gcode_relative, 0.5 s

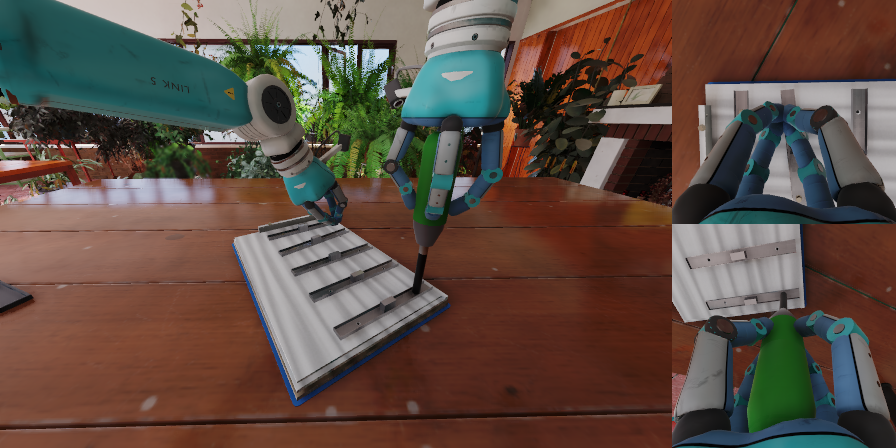R 328 -224 141, 1 0 -100, -71 -71 0, 26, tips 0 -20 122, 20 0 122, 0 19 122, -21 0 122. L 521 -191 51, 12 -53 -84, -65 -68 34, 0, tips 0 5 122, 5 0 124, 0 -4 125, -3 0 124. Base. Head -24 25. Camera 162 -37 221, 83 -36 -42, -40 -92 0

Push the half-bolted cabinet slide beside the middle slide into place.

T1 G91 G1 X0.0 Y0.0 Z0.0 A0.0 B0.0 C0.0 S11.5
T1 M100 (middle) 0.0 0.0 -1.0
T1 M100 (ring) 0.0 0.0 -1.0
